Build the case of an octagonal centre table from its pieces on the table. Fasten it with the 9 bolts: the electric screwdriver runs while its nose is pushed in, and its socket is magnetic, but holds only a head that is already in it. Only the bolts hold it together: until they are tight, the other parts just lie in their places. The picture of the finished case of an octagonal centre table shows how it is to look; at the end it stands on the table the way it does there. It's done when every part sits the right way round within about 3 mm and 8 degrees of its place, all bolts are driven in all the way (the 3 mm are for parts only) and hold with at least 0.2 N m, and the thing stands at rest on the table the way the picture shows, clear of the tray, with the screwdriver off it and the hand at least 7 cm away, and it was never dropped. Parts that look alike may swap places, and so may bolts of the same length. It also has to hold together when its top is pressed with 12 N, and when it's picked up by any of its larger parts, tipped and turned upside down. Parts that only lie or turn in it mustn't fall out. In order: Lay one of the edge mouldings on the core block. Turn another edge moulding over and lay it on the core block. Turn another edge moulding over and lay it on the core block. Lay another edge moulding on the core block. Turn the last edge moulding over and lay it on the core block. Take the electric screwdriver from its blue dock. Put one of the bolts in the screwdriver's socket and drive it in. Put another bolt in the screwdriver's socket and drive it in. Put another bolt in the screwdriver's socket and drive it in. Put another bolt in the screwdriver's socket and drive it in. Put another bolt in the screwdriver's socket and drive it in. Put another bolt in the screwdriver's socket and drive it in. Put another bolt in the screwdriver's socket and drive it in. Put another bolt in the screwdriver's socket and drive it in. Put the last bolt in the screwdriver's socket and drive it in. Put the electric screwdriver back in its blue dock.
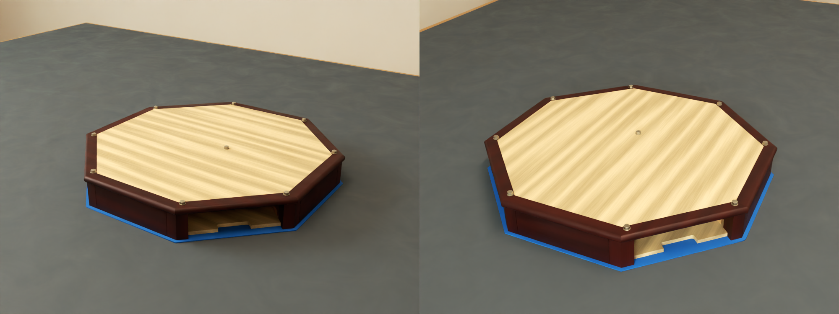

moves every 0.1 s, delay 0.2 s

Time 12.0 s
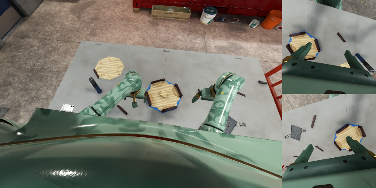C565 R588658310500600500401500513110e556610245 L490667318500600500401500513110e440609266

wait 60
L500498502
L501492508501502499500e496497509
L501484517503505498500e490494519
L501476526504507497500e485489529
L499469532504509497500e482483537
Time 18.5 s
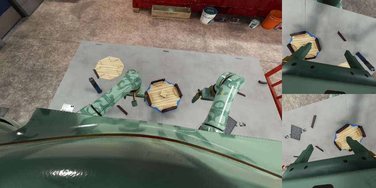C565 R588658310500600500401500513110e556610246 L490663321501600502401501517110e438608270

L496462535504510497500e478476543
L492456535504511498500e474469547
L487451532503511499500e471462548
L481449528501511501500e469455545
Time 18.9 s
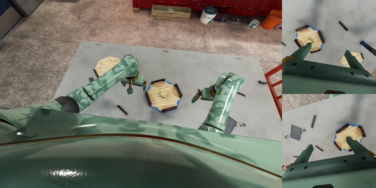C565 R588658310500600500401500513110e556610246 L489648336506599508405503531110e428598287

R500499499 L475448524499509502500e469449540
L470449519498507503500e468446533
L468451512497505503500e469447525
L467455507496503503500e471449518
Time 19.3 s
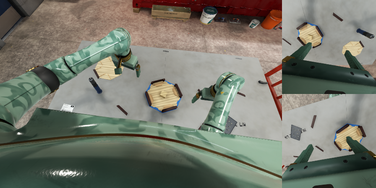C565 R588658310500600500401500513110e556610245 L479626346504600508410500544110e415578304

L469460503495502503500e474454511
L473466499495500502500e479461506
L479473498496499501500
L485481498497499501500e488479500
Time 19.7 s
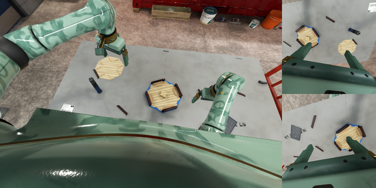C565 R588658310500600500401500513110e556610245 L466609348501600503411500547110e404558309

L491490498
L497496499
hold
hold
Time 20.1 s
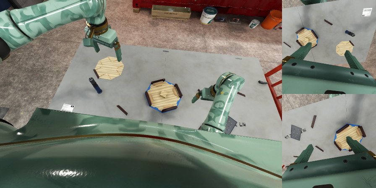C565 R588658310500600500401500513110e556610245 L462604347500600500411500546110e400553309

L500499499
hold
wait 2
L500500500
hold
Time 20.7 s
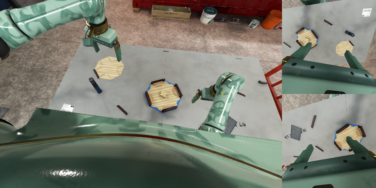C565 R588658310500600500401500513110e556610245 L462604347500600500411500546110e400553309

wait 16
R500499501
R502498505501498498500
R506494513503494495500
R511489523505491491500e507499509
R516482535507487486500
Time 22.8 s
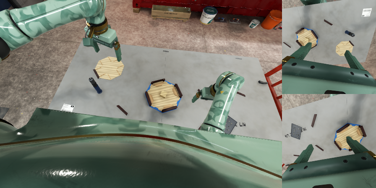C565 R589657313503600502400503509110e556610247 L462604347500600500411500546110e400553309

R519475546508483482500e512495518
R521465557510479478500e516493521
R521455566513476473500e517491523
R518442574515473469500e517489525
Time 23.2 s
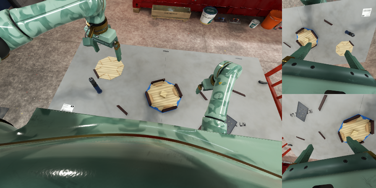C565 R597646332526595517405528487110e562608255 L462604347500600500411500546110e400553309

R513429580516471466500e519485528
R505417583518470462500e521482529
R494407583519469459500e523480529
R481401578519468456500e524477529
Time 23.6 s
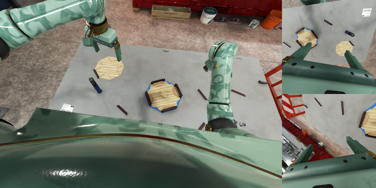C565 R603618366553567553441573466110e570601267 L462604347500600500411500546110e400553309

R468398571519467453500e525474527
R455400560518467452500e525471525
R445408548516467451500e526468523
R438422537514468451500e527466521
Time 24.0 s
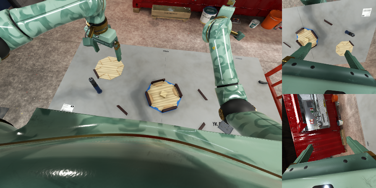C565 R590575396546512588516596478110e579590280 L462604347500600500411500546110e400553309

R437439526512470451500e526465518
R441457516510472452500e526465514
R448474508507474454500
R459490502504476456500
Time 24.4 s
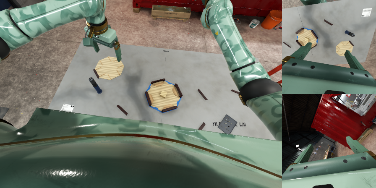C565 R564548409500478597578561514110e590575288 L462604347500600500411500546110e400553309

R471502498502478458500
R483512496500481461500
R494518494498484465500
R504520493497487470500
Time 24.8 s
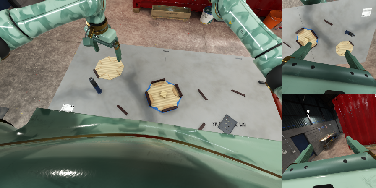C565 R550548409458487590590506543110e599561291 L462604347500600500411500546110e400553309

R510520493496489474500
R513518493496491478500
R513514493496494482500
R511510494497496487500
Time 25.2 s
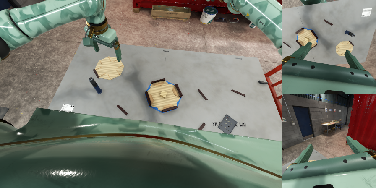C565 R553557406444510582578475557110e604552291 L462604347500600500411500546110e400553309

R508506496498497492500
hold
hold
hold
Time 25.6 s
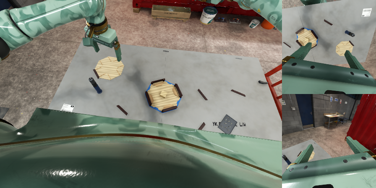C565 R557560405442520579572467561110e606548290 L462604347500600500411500546110e400553309

hold
R500500499
hold
R500501499 L500501499
R500503500e499507500 L500504499
R500508500 L500508499e499501502
R500513499e499518500 L500512500
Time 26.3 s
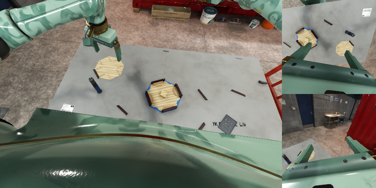C565 R557560405442520579572467561110e606549290 L462604347500600500411500546110e400553309

R500516499e499522500 L500516500
R500521499e498526500 L500521499
R500525500e498530500 L500524499
R500526500e499533501 L500527500e499519502
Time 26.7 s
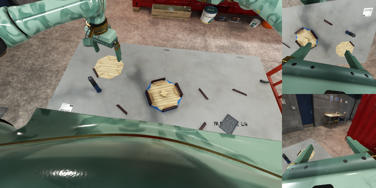C565 R557561405442520579572467561110e605552290 L462604347500600500411500546110e400552309

R499530500e500536501 L500531500e498522503
R499533500e501539501 L500532500e498528503
R500536499e502542501 L500535499e498533503
R500536499e505544502 L500537499e497534504
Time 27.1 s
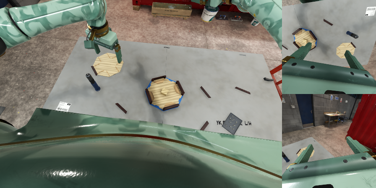C565 R557563405442520579572467561110e603558289 L462608347500600500411500546110e400553309

R500537500e507545503 L500537499e497536506
R500538501e509547504 L500538500e496537507
R500538501e512549505 L500537500500500500500e495537509
R500537501e515551506 L499537500e493537511
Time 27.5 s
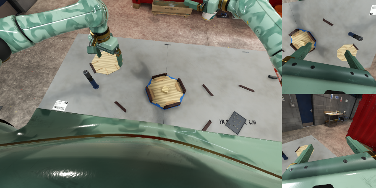C565 R557569404442520579572466561110e602561289 L462613346500600500411500546110e400555308

R499535501e518552507 L500535500e492537513
R499534501499499500500e522552508 L500534499e491537514
R500531501e525552509 L500531499e490535516
R500528501e527552510 L500528499e489533518
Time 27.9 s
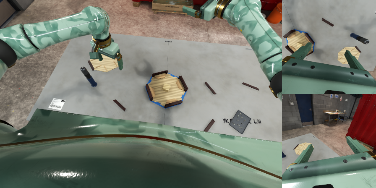C565 R557576403443520579572467561110e599569287 L462619346500600500411500546110e401561307

R500524502e529550511 L500524499e488530519
R499521502e529548511 L500521500e488526520
R499517502e530545511 L500517500e488522520
R500512501e529540511 L499512500e488518519
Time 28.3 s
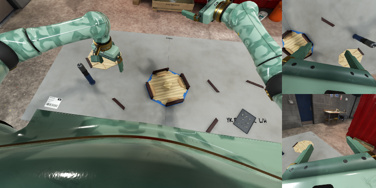C565 R557578402443520579572467561110e599570286 L461621345500600500411500546110e401561306

R500507501e528535511 L499508499e489513518
Re525528510 Le490508516
Re522521509 Le492504514
Re519515508 Le494503511
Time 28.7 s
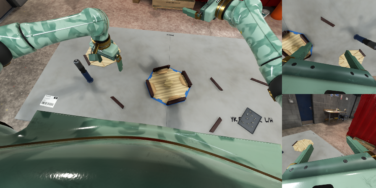C565 R557572401442520579572467561110e601568286 L461616344500600500411500546110e399555307

Re515511506 Le496502508
Re511508504
Le499500504
hold
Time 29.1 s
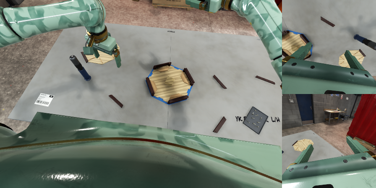C565 R556562400442520579572467561110e605562286 L461606342500600500411500546110e397546308

R500500499 L500501499
R500506499 L500506499
R500512500e499515500 L500512500
R500518500e501523501 L500517500
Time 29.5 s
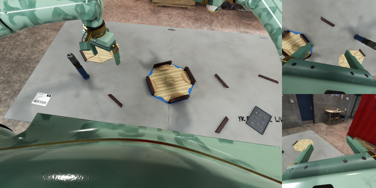C565 R556559399442520579572467562110e605559285 L461603341500600500411500546110e397543308

R500524500e502528501 L500521500
R500524501e502529502 L501523500
R500528500e503533502 L500528499e499524505
R500531500e505537503 L500532500e498527506
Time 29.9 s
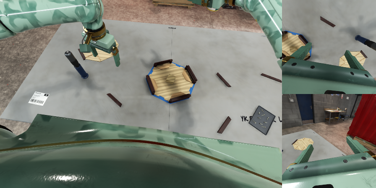C565 R556561397442521579572467562110e605563284 L461604340500600500411500546110e396545307

R500535500e508541503 L500535500e497532507
R499537500e510544505 L500537499499500500500e496536509
R499537500e513547506 L500537499e495538511
R500537500e516549508 L500537500e494538513
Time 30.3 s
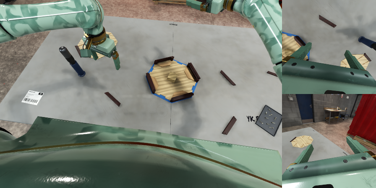C565 R556565395442520579572467561110e605568281 L460608337500600500411500546110e396547306

R500536500e520551510 L500536500e493538515
R500534500e523552512 L500534499e491537517
R500531500499500500500e525552513 L500531499e490535519
R499527500e527551515 L499528499e490532521
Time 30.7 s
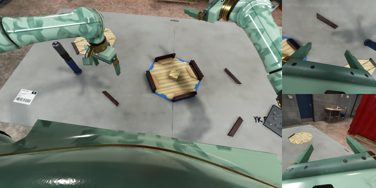C565 R555570392442520579572467561110e604571278 L460614334500600499411500546110e395550304

R499523500e529548516 L499524499e489528521
R500518500e529544516 L500519500e489524522
R500512500e528539516 L500513500e490520521
R500507500e526533515 L500508499501500500500e490514519
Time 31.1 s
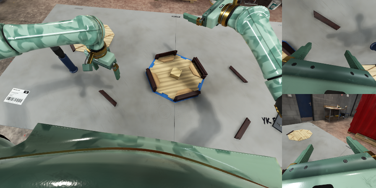C565 R555572387442521579572467561110e606575274 L459616329500600499411500546110e394552301

R499502499501499500500e522525513 Le492507516
Re519518511 Le493503513
Re514511508 Le495501509
R500499500
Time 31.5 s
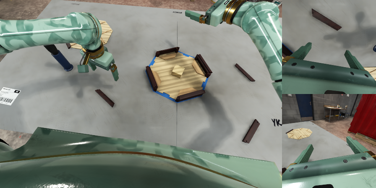C565 R554565383442520579572467561110e609571272 L459608325500600500411500546110e391545300

R500499500500500500500
hold
hold
hold
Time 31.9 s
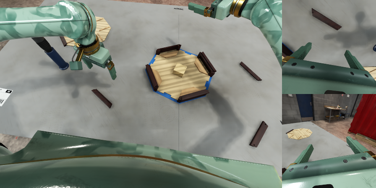C565 R554559380442520579572467561110e611568271 L459603323500600500411500546110e390540299

hold
hold
hold
hold
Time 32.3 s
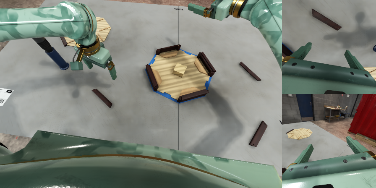C565 R554560380442520579572467561110e611568271 L459604323500600500411500546110e391541299

hold
hold
hold
hold
hold
hold
hold
hold
hold
hold
R500499499
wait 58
R500500499500500500460 L500499500500500500460
R502503496497500498460 L499500498500504500460
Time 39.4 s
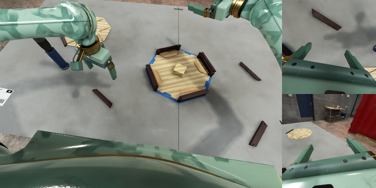C565 R554560380442520579572467561110e611568271 L459604323500600500411500546110e391541299

R506509490493500495460 L498502495500511499460
R512517482487500490470 L498504492500521499470
R518526474480500485500 L497505488500531500500
R519526474479500485500 L497505488500532500500
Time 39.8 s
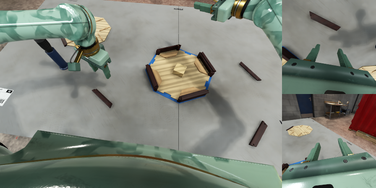C565 R556564376444533576569468565040e614565269 L458605321501600500420501560040e389542298

R515520479484500489500 L498504491500525500500
R511515483487500491500 L498503493500519500500
R509513485488499491500e510479500 L498502494500516500500
R508512485489499492500e513461501 L498502494500516500500
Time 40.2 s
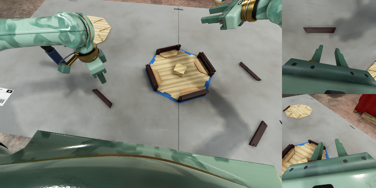C565 R563574367453559565564473572040e619558267 L457607317501600500449501586040e388544296

R510513484489499492500e513446499 L498503494500517500500
R514515480487500491500e508440499 L498503492500520500500
R517518477484501489500e501446502 L498504491500523500500
R517520476483500488500e495454504 L498504491500524500500
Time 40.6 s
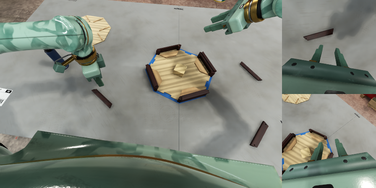C565 R568579360460575553560477577040e624537266 L456607314500600499474501596040e386546295

R520525471479500485500e489455509 L497505489500531500500
R526530463474500481500e481455515 L496506486500539500500e494507494
R528530461472500480500e476463518 L495508485500542500500
R525522465476499482500e473470519 L496505486501541500500
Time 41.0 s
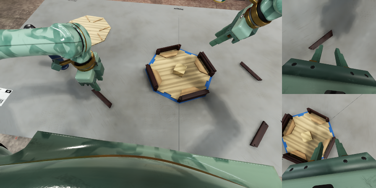C565 R577590347479594527557489581040e620517269 L455609309500600499520501598040e385548293

R518519473482500486500 L497506487500533500500
R511511485488500491500e485492512 L498504492500523500500
R505506493 L499502496500513500500
R501501497 L499500497500505500500
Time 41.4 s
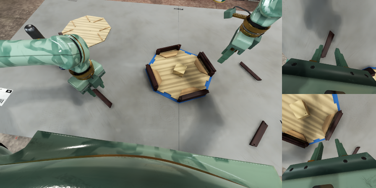C565 R585598336499600501556500583040e612510275 L453612305500600499564501577040e383551290

hold
L500500500
hold
hold
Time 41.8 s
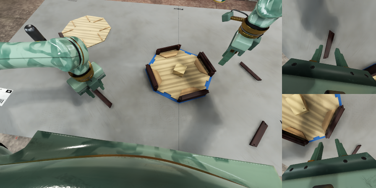C565 R586599336500600500556500583040e611510276 L453613304500600499567501574040e383551290

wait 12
L500503499
L499507499
L499512499
L499516499
